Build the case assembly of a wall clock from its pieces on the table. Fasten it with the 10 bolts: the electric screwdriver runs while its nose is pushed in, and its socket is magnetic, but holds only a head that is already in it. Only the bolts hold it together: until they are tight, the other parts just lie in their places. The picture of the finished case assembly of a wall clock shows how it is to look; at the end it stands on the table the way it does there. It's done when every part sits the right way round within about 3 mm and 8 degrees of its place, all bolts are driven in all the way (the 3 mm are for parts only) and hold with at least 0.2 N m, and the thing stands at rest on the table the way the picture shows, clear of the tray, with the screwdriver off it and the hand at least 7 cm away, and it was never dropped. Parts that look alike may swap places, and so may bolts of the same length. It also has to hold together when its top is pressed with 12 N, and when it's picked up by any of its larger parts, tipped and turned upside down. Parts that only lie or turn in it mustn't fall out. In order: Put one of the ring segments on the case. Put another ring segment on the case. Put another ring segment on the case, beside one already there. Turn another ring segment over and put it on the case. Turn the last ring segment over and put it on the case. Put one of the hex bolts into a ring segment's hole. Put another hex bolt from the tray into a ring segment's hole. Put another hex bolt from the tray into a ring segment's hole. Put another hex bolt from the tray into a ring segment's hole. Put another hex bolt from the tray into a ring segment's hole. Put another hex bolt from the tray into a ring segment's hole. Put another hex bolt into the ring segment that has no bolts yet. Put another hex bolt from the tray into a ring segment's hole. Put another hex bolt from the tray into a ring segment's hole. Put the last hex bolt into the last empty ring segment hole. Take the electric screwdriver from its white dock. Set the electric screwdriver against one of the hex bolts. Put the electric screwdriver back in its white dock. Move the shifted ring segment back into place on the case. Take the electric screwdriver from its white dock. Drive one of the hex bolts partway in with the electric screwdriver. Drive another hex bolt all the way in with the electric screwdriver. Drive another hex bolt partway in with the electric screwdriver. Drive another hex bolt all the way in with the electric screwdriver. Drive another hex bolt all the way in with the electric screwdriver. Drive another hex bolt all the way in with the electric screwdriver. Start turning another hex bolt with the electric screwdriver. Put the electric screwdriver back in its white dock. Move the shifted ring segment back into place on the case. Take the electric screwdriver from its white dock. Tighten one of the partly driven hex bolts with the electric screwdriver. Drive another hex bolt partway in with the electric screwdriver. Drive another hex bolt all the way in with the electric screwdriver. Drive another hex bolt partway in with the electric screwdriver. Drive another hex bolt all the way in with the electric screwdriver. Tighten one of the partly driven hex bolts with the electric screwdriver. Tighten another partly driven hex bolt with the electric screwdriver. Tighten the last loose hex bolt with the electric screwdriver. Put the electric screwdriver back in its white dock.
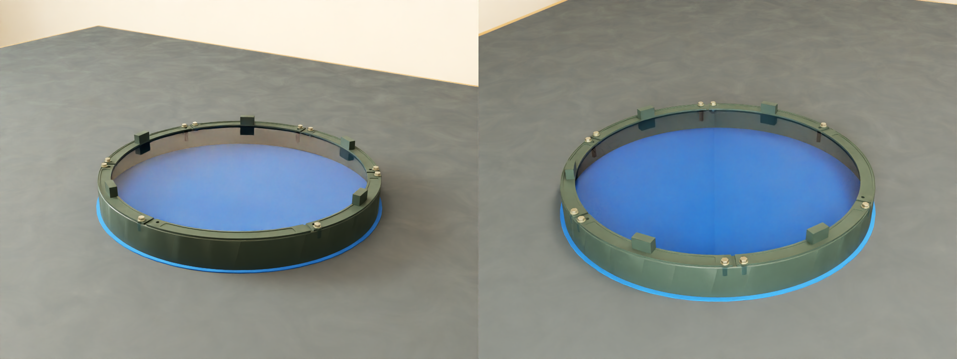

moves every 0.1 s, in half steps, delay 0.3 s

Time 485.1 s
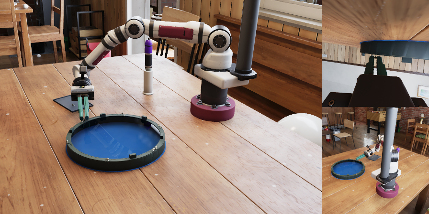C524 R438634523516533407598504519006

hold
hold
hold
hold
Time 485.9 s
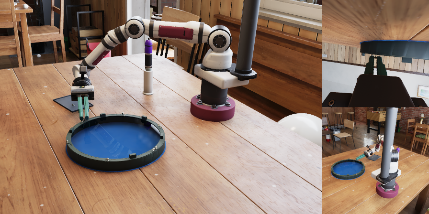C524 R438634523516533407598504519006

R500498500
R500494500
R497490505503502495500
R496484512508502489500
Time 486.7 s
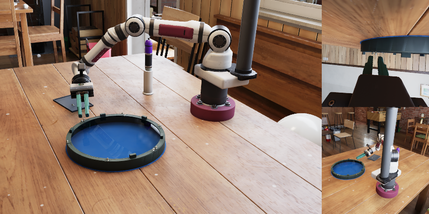C524 R438632525517537409598497517011

R485504540540520460500
R484506539541522461503
R485508537541524463500
R485508535541524466500
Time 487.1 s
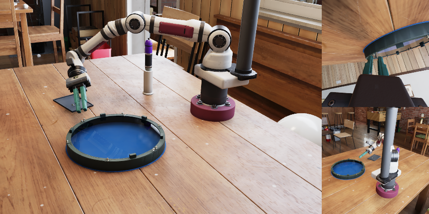C524 R434632533520553418594467501011

R486508534542526468500
R486508534546530470500
R485508535544534474500
R485508537545534476500
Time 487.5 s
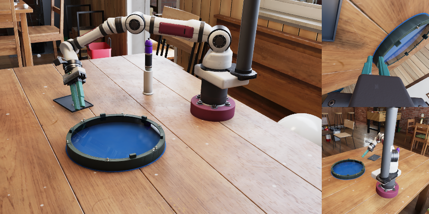C524 R431634541524570433580446472014

R485508537544536481500
R484508539543538484500
R483508541543542487500
R481508540541544491500
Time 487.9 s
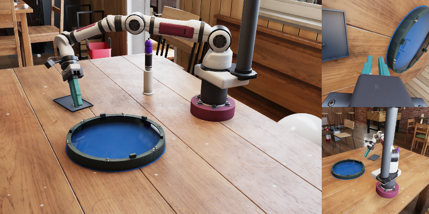C524 R428636550524584452558448437014

R481506540541544495500
R480504541539546499500
R479506543538548502500
R479508543536548506500
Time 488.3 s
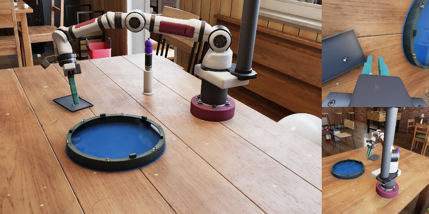C524 R424638559520594473529468410014

R478508540530546507500
R480510537525540509500
R487514529519528508500
R491516516511516506500
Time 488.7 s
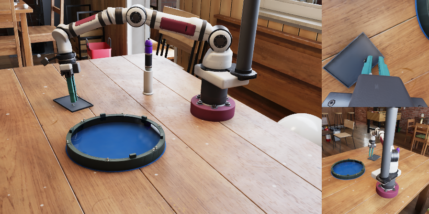C524 R420639569513599493495494400014

R496512507505508503500
R498508504
hold
hold
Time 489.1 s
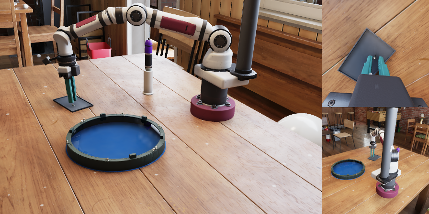C524 R417642574508600502477504403014

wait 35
R498500499
R497502501500502500500
R492510502500504500500
R490516501500506500500
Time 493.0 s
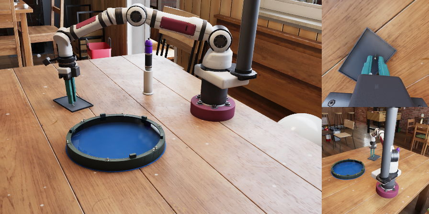C524 R417643574507600503477504403014

R493514501
R497512501
R500508500
R500506500
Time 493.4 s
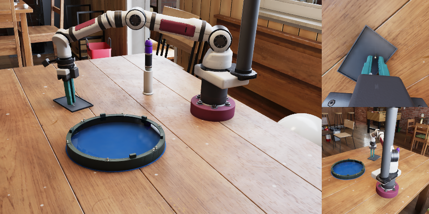C524 R415645575508600502474504404014

hold
R500502500500500500486
hold
hold
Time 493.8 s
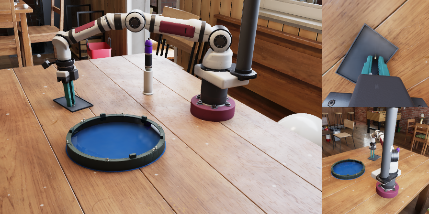C524 R415646575507600502473504404014

hold
hold
hold
hold
hold
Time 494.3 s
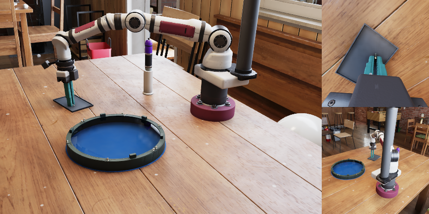C524 R415646575507600502473504404006

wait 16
R500500500
R500498500
R503490499502498501500
R505480498504490497500
R514474496505478491500
R525478495509464487500
R535482494512452482500
R541486491512446477500
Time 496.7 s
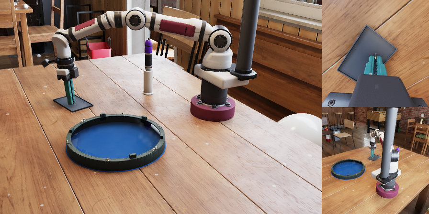C524 R416643574508600504479506403006

R541488491512444477500
R541490492511442476500
R538492493510442473500
R533492493510444473500
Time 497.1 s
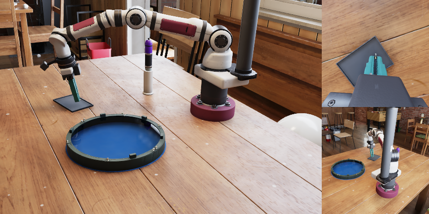C524 R423640573518597517515515402006

R532494492510444473500
R531494494508444473500
R530494496509444471500
R527494496509444471500
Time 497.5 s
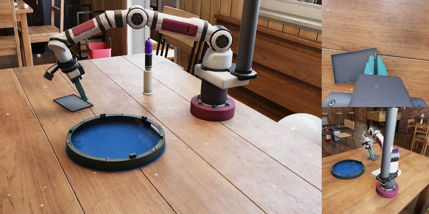C524 R431638571524590535562514422006

R525494495507446470500
R523494494507446470500
R523494494508446468500
R523494494508448468500
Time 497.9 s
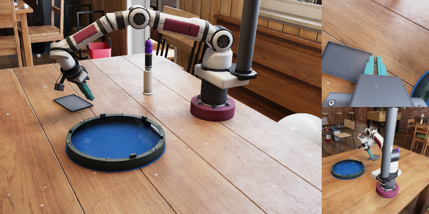C524 R436637570525583549587503451006

R521492495508448468500
R520492497509448466500
R518494496510448465500
R519494494510450465500
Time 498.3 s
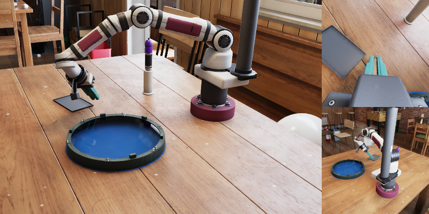C524 R441635569521575563598483488006

R519494494510450465500
R517494493510450465500
R517494493511452463500
R519494494514454462500
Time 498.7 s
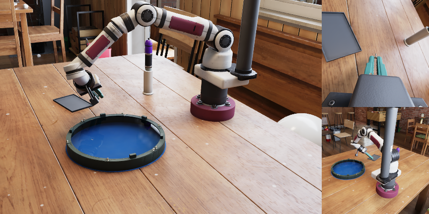C524 R446634568512565575588458523006

R519494494514454462500
R518494492514454462500
R516494491515454463500
R516494491518454462500
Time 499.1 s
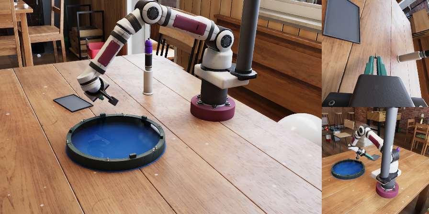C524 R450632566498556583555431548006

R516494491518454462500
R515494490519456460500
R516494491521458461500
R516494491523458462500
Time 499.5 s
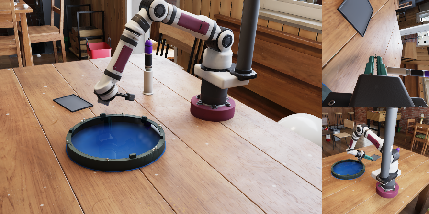C524 R453631565485549586520416551006

R516494488523456462500
R517496489525458461500
R517496489527460462500
R517496489527460462500
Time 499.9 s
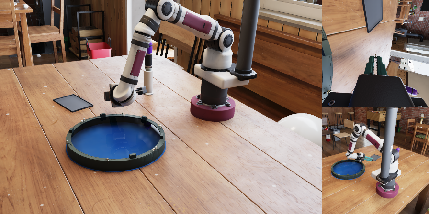C524 R457629563469542585479409537006

R518496487527460462500
R518494487529460463500
R520494488531460464500
R523496487532460465500
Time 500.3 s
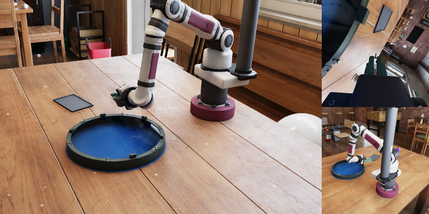C524 R461628560452536580443418503006

R521496486534460466500
R522498485534462466500
R525498484534462466500
R525498484536462467500
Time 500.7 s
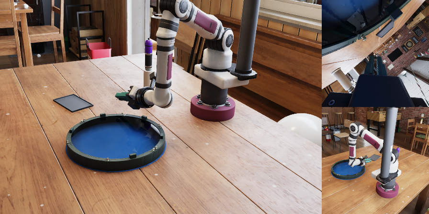C524 R465627557439533572430436469006

R526498482537460470500
R527502480536460472500
R527506480535462473500
R525512484533468477500
